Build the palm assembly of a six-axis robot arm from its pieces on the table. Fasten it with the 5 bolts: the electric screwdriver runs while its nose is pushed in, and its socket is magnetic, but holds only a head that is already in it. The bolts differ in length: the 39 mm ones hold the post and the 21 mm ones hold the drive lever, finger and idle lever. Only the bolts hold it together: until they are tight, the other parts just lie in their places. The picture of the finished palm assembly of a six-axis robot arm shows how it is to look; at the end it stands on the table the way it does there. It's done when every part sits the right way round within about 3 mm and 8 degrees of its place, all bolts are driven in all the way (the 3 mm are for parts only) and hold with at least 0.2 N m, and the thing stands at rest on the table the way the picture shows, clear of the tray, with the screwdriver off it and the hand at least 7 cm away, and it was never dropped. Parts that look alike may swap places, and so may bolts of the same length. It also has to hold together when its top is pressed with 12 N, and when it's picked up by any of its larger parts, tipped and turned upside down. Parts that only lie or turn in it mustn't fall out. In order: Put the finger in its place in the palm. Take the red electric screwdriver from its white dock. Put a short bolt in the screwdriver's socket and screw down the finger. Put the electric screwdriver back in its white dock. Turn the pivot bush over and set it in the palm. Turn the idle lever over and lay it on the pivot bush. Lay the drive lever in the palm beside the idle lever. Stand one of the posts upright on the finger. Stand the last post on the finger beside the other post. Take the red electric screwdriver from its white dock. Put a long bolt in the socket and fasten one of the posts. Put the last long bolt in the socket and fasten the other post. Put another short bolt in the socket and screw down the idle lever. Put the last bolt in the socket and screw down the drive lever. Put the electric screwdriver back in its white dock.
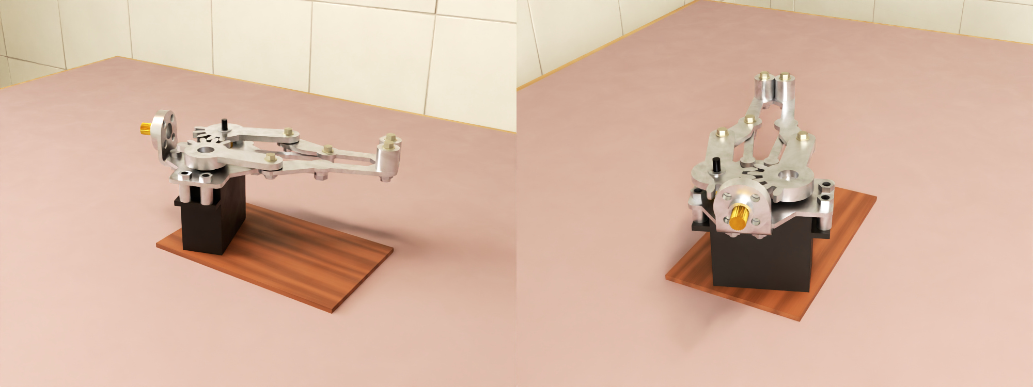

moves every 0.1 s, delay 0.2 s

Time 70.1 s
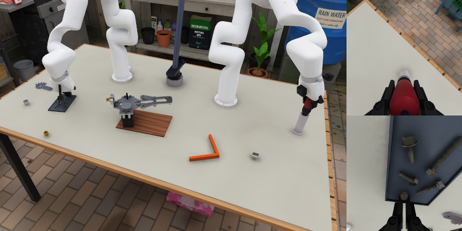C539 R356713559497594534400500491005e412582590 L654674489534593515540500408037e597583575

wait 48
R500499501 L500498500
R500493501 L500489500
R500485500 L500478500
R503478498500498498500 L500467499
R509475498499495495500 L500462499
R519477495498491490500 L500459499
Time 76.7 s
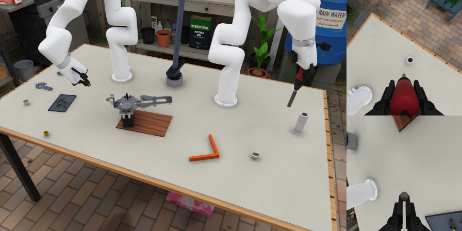C539 R393687547547585524452548426005e415578607 L631640494531595508518503402037e599594594

R533484490486486481500 L447493512502515505500
R533485489484487482500 L449493512502515505500
R533486489482488483500 L450493512501515505500
R533485488482489483500 L449494512501515504500
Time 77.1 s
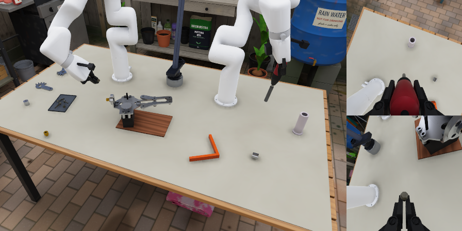C539 R407680543564574520483540410005e415577607 L608637499527596504495505400037e603600599

R533485487482490483500 L449495511501516504500
R532486487483490484500 L450494509500516503500
R529488489484491485500 L449492508500516503500
R519492493489494490500 L448492509500516503500
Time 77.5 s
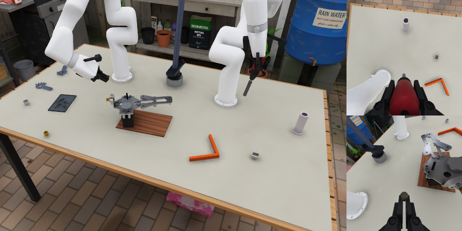C539 R421673538578561514506516401005e415577607 L587635504522598499471505404037e608602599

R509496497494497494500 L448492510500515504500
R504499499 L448492511499516504500
L450493511500516503500
L448493511500516503500
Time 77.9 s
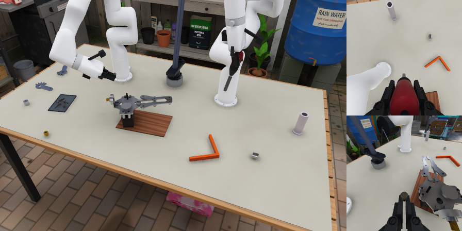C539 R428670536584552513515500401005e416578605 L565632508517598493450503413037e611600594

L447494511499515503500
L448493512498515503500
L448493512499516502500
L447493511498516501500
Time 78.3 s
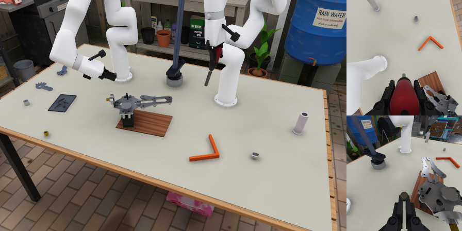C539 R428670536584552513515500401005e416578605 L543629513512599488431500427037e611595587

L448494510498516501500
L448494510498516502500
L448494510497515501500
L447495510497515501500
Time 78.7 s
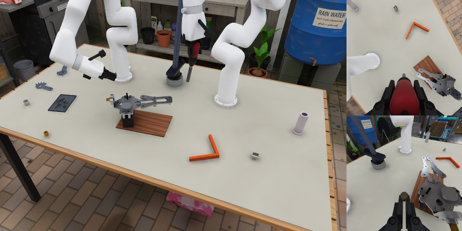C539 R428670536584552513515500401005e416578605 L520627518507598484416497446037e604587577

L447495510498516501500
L446494509498516501500
L447493509497515501500
L449492509496515501500
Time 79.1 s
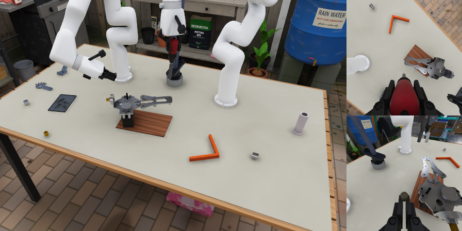C539 R428670536584552513515500401005e416578605 L497625522502598479405495468037e593580568

L449492509496516500500
L452492509496515500500
L452492510496515499500
L449491512495515499500
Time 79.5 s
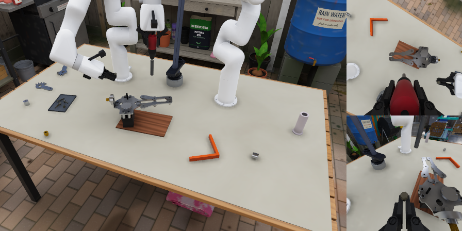C539 R428670536584552513515500401005e416578605 L474622526497596474401495491037e578577560

L450492510495514499500
L448491511496515500500
L448490511496515500500
L451491510496514499500
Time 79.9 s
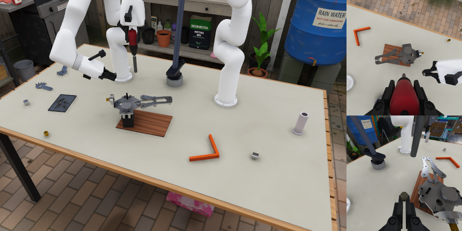C539 R428670536584552513515500401005e416578605 L452619531492595469401497514037e559579551

L454491509496513499500
L469494506497509500500
L485496503498505501500
L495497501
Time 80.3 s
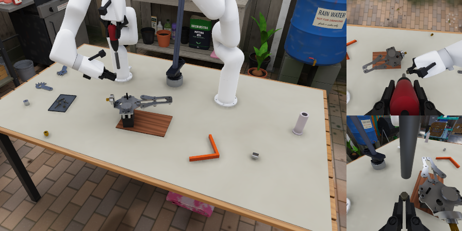C539 R428670536584552513515500401005e416578605 L432616535488593466406500534037e540586547

hold
hold
hold
hold
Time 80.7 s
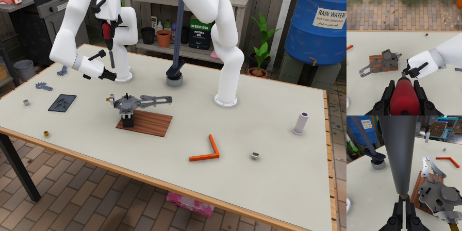C539 R428670536584552513515500401005e416578605 L430615536486593465407500536037e540586547

hold
hold
hold
hold
hold
hold
L500499500
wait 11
L500500500
L501502500
L502504500
L502505500
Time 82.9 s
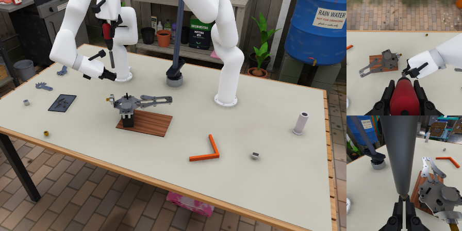C539 R428670536584552513515500401005e416578605 L430616535486593465407500536037e540586547

L502506500500499500500
L501506500
L501505500
L501505500
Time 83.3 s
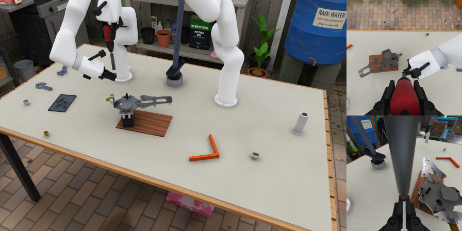C539 R428670536584552513515500401005e416578605 L431619535487593465406500535037e542585547

L501505500
L501505500
L501505501
L500504501
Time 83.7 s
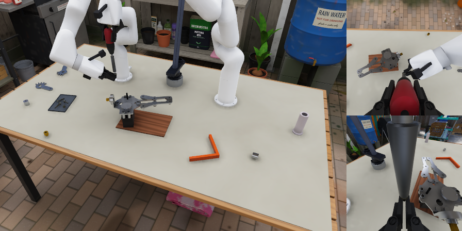C539 R428670536584552513515500401005e416578605 L431621535486593465406500535037e543585547

L500502501
L500502500
R500499500 L501504500
R500499500 L500499500
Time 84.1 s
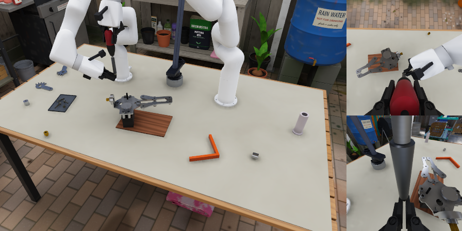C539 R428670536584552513515500401005e416578605 L431623536486593465406499535037e544584547

L500498500
hold
hold
hold
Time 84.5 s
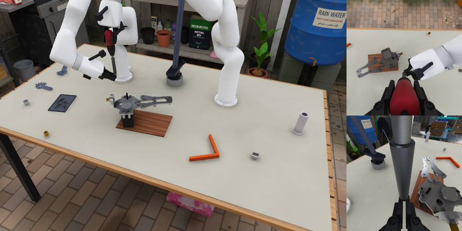C539 R428670536584552513515500401005e416578606 L431623535486593465406500535037e544584547

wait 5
L501500500
L501502500
L501503500
L500505500
L500506500
L500506499
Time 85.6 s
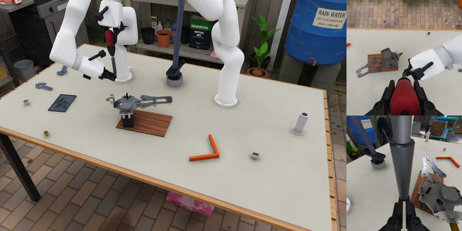C539 R428671536584553513515500401005e416578605 L431623536486593465406499535037e544584547

L501505499
hold
hold
hold
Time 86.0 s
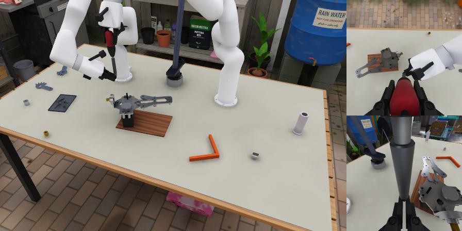C539 R428671536584553513515500401005e416578606 L431624535486592465406499535037e545584547

hold
hold
hold
L500501500
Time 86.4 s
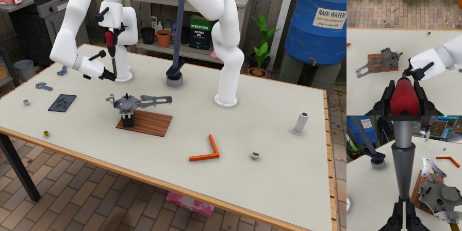C539 R428670536584553513515500401005e416578606 L431625535486593465406499535037e545584547

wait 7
L500501500
L500500500
R500499500500500500514 L500499500
R500500500500500500512 L500498500
R499500500
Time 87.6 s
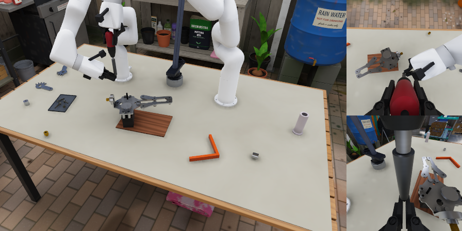C539 R428671536584553513515500401005e416578606 L431625535486593465406499535037e545584547

hold
R496498499 L500497500500500501500
R488494498 L500496500
R480489497 L500496500
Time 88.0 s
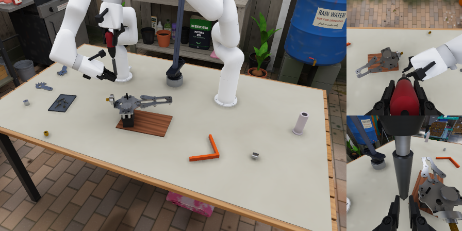C539 R428670536584552513515500401018e416578605 L431625535487593465406500535037e544584547

R475486497 L500495500
R478486498 L499494500
R484490498 L499494500
R492495499
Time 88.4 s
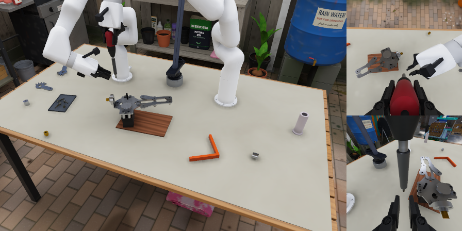C539 R419665534584553512515500401018e415578603 L431623535486593465406499535037e544584547

L500498501
hold
hold
hold
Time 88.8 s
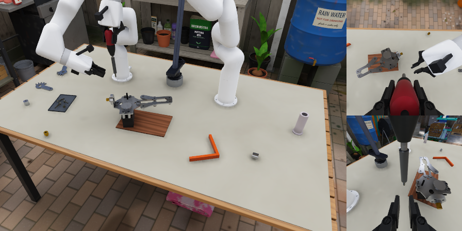C539 R416663534584553513515500401018e414578602 L431623535486593465406499535037e544584547

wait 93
R499501499500500500519 L501499499
R491506493500500504500 L509501496
R481511485499500508500 L520503491
R473515478498500512500 L533505485
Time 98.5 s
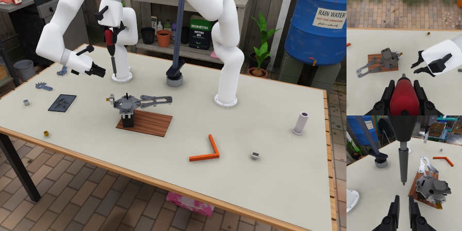C539 R416664533584553513515500401020e414578600 L432623535486593465406499535037e546583548

R467520473498500516500 L543508481
R464522470497500517500 L546508479
R464523469497500517500 L544509481
R462523469497500518500 L545510482500499500500
